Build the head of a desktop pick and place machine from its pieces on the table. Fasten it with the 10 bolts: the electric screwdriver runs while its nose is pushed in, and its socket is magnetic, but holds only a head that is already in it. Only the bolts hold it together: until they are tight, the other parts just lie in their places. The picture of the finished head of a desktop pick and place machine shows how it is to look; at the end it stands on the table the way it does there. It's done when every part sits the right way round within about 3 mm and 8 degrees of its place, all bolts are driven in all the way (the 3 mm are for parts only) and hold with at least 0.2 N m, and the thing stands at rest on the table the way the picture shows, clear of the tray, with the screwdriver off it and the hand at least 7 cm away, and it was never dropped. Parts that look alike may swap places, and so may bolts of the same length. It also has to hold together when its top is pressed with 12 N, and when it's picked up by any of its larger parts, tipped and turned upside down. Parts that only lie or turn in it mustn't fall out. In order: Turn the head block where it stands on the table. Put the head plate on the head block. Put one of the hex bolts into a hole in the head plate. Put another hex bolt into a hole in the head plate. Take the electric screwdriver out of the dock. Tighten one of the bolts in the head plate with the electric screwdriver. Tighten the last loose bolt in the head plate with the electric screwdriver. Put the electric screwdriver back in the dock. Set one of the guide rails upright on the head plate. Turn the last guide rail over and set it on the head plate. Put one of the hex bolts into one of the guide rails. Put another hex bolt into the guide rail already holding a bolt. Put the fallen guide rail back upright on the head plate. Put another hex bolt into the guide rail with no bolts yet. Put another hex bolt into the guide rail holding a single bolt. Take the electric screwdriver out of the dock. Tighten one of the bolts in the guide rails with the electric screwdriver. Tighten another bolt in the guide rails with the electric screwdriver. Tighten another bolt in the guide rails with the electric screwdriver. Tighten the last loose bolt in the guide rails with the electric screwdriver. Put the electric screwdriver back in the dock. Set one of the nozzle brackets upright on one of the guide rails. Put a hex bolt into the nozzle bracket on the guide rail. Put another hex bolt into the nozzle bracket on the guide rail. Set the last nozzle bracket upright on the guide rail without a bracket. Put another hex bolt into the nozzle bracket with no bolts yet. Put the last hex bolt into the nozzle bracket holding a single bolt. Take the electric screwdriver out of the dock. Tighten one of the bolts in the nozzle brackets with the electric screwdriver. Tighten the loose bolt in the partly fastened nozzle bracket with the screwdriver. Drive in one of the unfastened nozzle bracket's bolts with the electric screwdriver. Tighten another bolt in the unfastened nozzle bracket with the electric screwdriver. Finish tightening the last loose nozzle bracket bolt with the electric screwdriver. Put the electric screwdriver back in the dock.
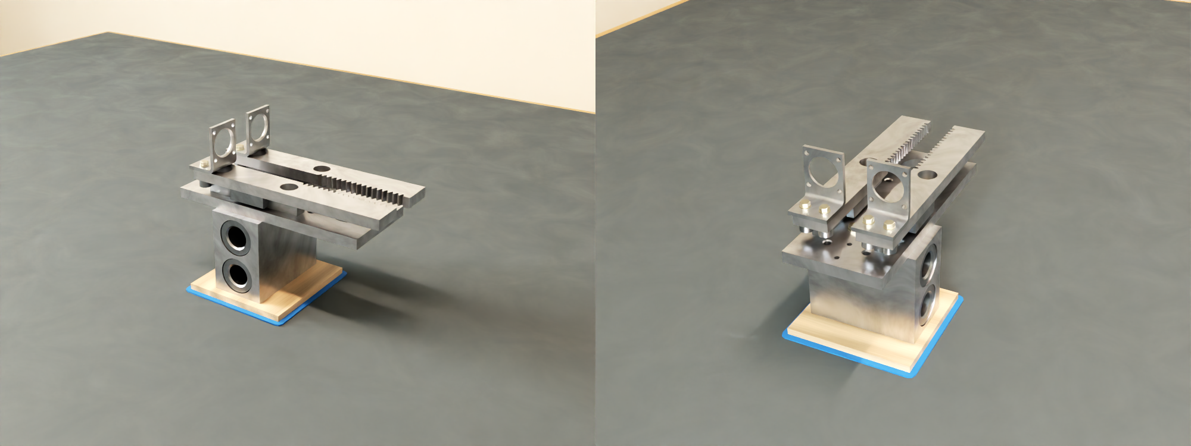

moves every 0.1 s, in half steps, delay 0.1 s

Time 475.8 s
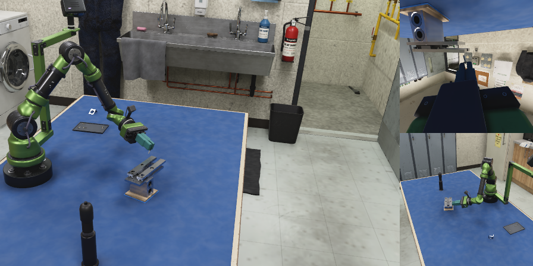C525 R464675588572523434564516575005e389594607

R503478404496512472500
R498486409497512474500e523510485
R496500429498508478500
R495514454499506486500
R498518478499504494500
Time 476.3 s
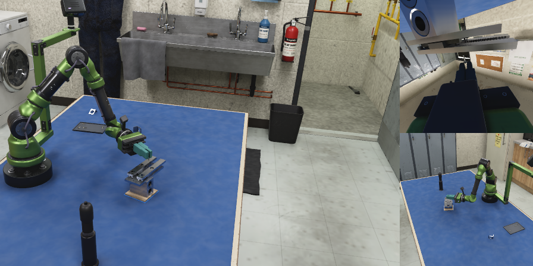C525 R464673564568505427573501568005e396598604

R499514494
R500508500500500500500
hold
hold
hold
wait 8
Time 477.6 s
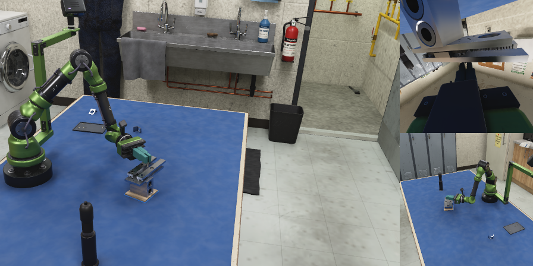C525 R464675563567504426574500567005e398600604

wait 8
R498500492
R494504483
R490504469
R488504460500500498500
R488508462
R489512467
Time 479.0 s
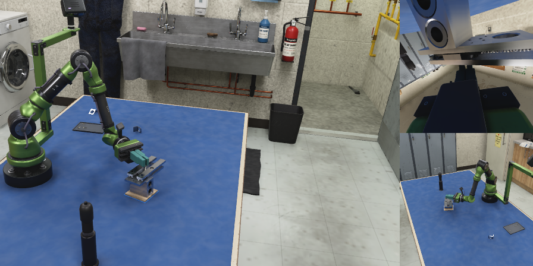C525 R462676556567503426574500567005e399600602

R492514479
R496514491
R500512498
R502508500
R502504500
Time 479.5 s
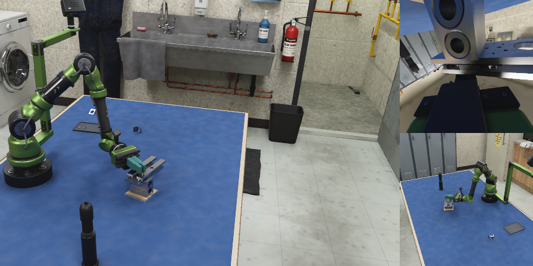C525 R460679552567503426574500567005e402602602

R502502500
hold
hold
R498500502
hold
R498502500
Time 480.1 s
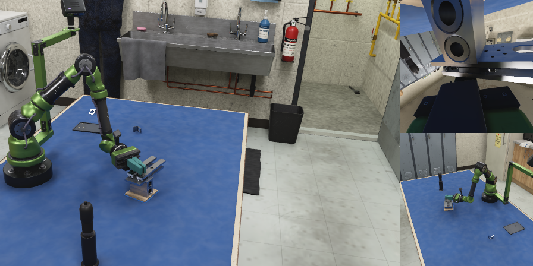C525 R461680552567503426574500567005e402603602

R498502498
hold
R500502498
R502502498
hold
R502502500
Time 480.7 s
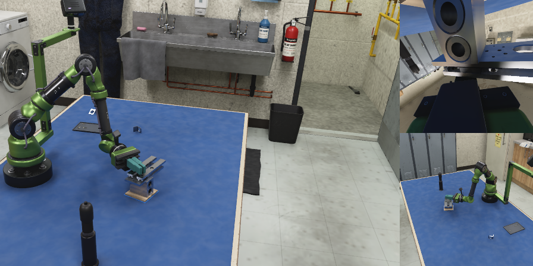C525 R460680552567503426574500567005e402603602

R502500502
R501500504
hold
hold
R498500500
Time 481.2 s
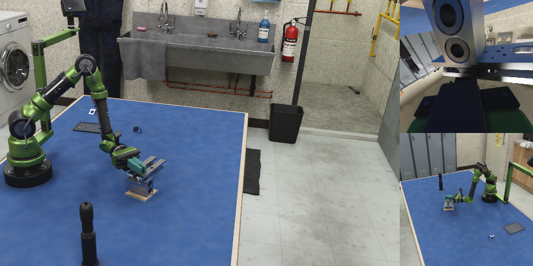C525 R461680552567503426574500567005e402603602

hold
hold
R500500500
R500502500
hold
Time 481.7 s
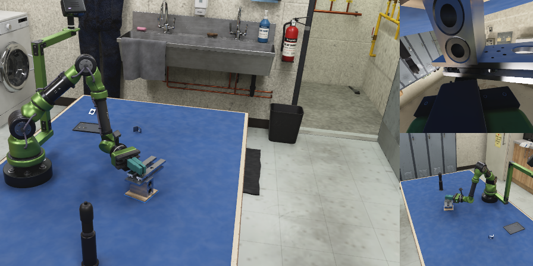C525 R460680552567503426574500567005e402603602

hold
hold
hold
hold
hold
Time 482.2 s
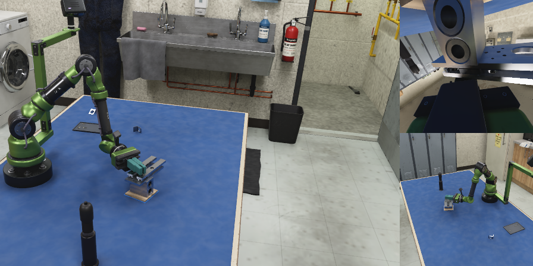C525 R460680552567503426574500567005e403603602

hold
hold
hold
hold
hold
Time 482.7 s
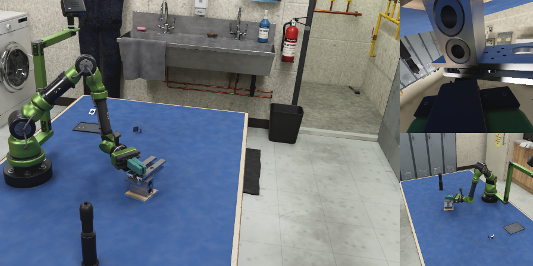C525 R460680552567503426574500567005e403603602

hold
R500502500
hold
hold
hold
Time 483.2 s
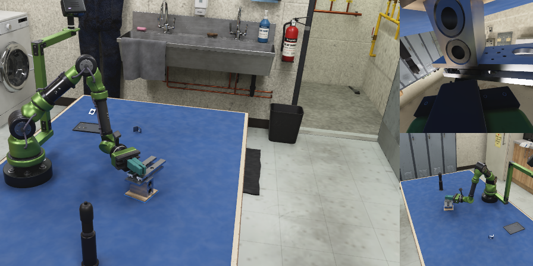C525 R460681552567503426574500567005e403604603

hold
hold
hold
hold
hold
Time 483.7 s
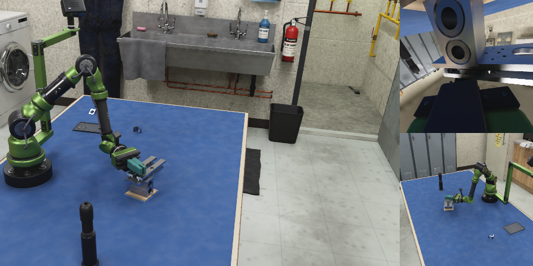C525 R460681552567503426574500567005e403604603

hold
hold
hold
hold
hold
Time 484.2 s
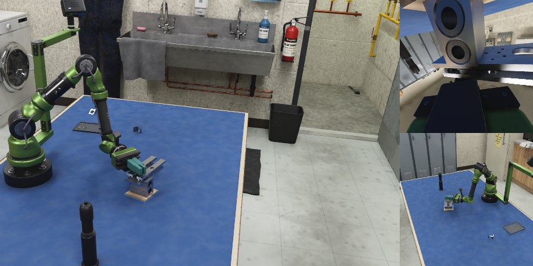C525 R460680552567503426574500567005e403604603

hold
hold
hold
hold
hold
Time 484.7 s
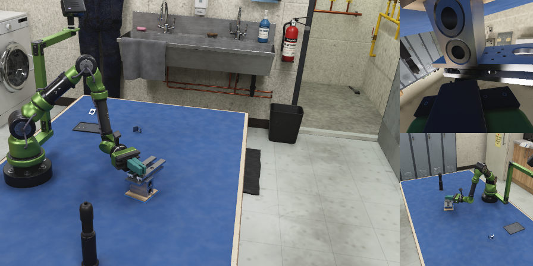C525 R460680552567503426574500567005e403604603

hold
hold
hold
hold
hold
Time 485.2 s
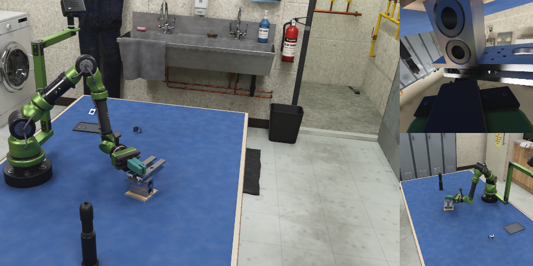C525 R460681552567503426574500567005e403604603

hold
hold
hold
hold
hold
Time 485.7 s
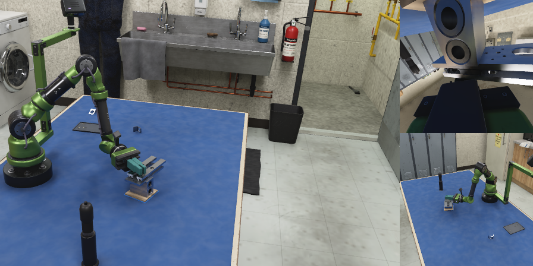C525 R460681552567503426574500567005e403604603

hold
hold
hold
hold
hold
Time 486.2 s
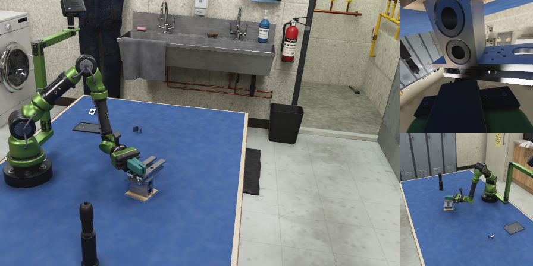C525 R460680552567503426574500567005e403604603

hold
hold
hold
hold
hold
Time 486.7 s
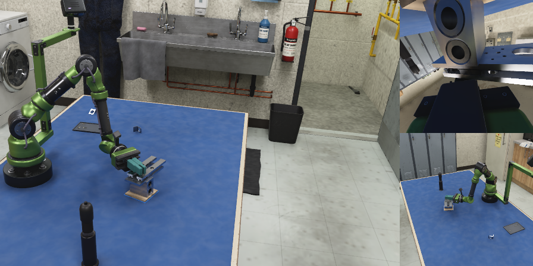C525 R460680552567503426574500567005e403604603

hold
hold
hold
hold
hold
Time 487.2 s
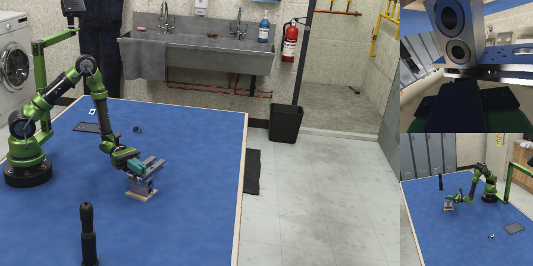C525 R460681552567503426574500567005e403604603

hold
hold
hold
hold
hold
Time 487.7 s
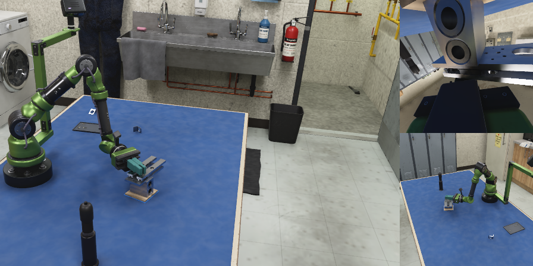C525 R460680552567503426574500567005e403604603

hold
hold
hold
hold
hold
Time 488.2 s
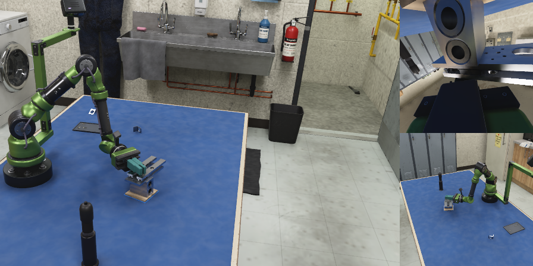C525 R460680552567503426574500567005e403604603

hold
hold
hold
hold
hold
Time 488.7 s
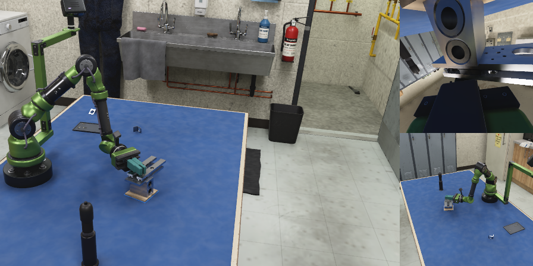C525 R460680552567503426574500567005e403604603

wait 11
R500500498500500500515
R500500498500500500507
hold
R500500500
hold
hold
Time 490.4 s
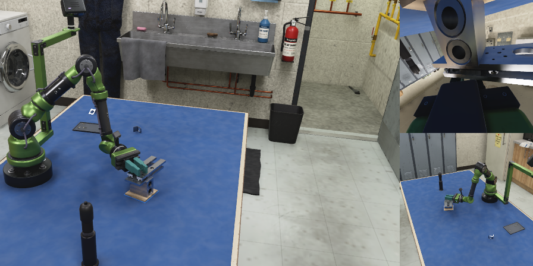C525 R460681552567503426574500567012e403604602

hold
hold
R500498502
R497492505
R492482510
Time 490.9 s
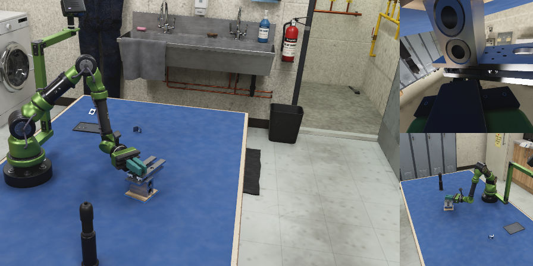C525 R460680552567503426574500567012e403604602

R484464513
R480452504503506495500
R476458462513526485500
R472472424522546475500
R469480406525554471500e505488452
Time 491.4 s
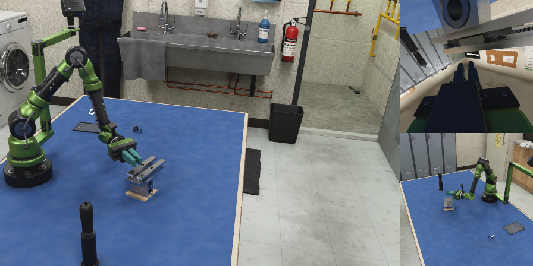C525 R454670546553504415584486552012e396595598

R465486407526554468540
R460490414528554466540
R460492422525554464540
R457494429525552464540
R455496438525552462540
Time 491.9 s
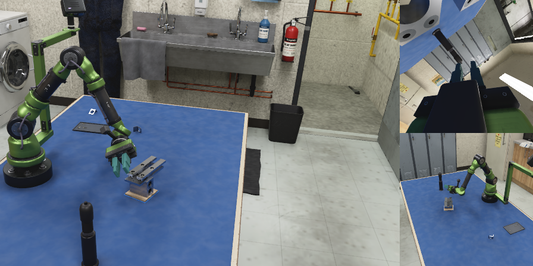C525 R444667523509518402587451499036e396593585

R454496444525552460528
R457498448523550461500
R462500453523550461500
R467502456520550459500
R472502461520548457500
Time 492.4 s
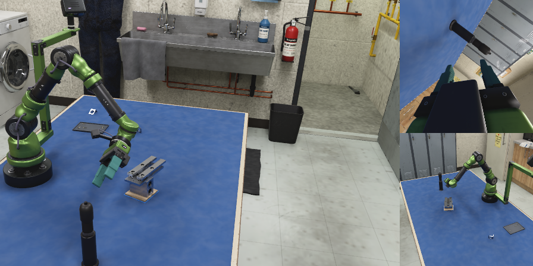C525 R434667510477540411556430454064e393590577

R474502464519548455500
R481498465517548454500
R487494466515548454500
R491490467515546454500
R493486467515546452500
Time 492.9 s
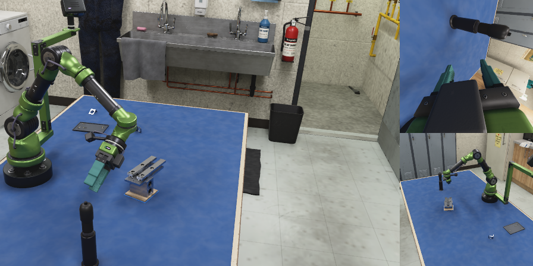C525 R428666499464569437490430429064e388588566

R499482465514546450500
R503476463512546451500
R506470460510544451500
R508466458510542449500
R511462453510542447500
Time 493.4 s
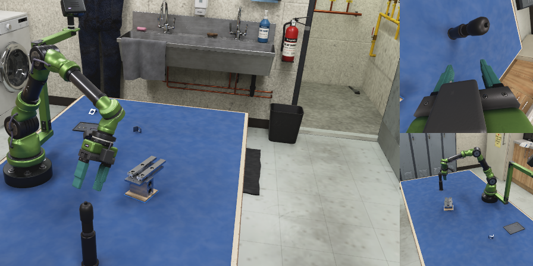C525 R429660490477588458438453437064e383587560

R514460450508542447500
R514462448506542450500
R512470451505536454500
R510496457503526467500
R507520466502516479500
